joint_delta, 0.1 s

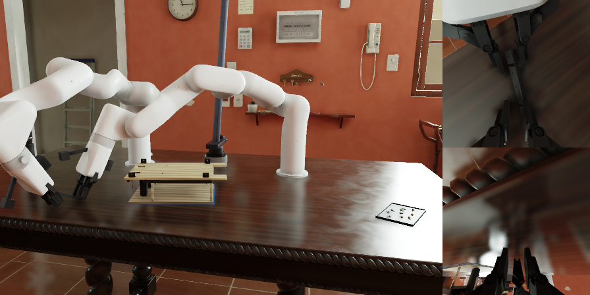R joints 1 65 -14 50 20 100 10, 624 -342 34, -52 21 -83, -37 -93 0, 25. L joints 62 65 -15 60 8 31 16, 543 -295 36, 36 -28 -89, -60 -80 1, 20. Camera 1505 368 386, -96 -22 -19, -22 97 1

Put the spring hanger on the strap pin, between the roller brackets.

R500500500500500500500496 L501503500501499501501501
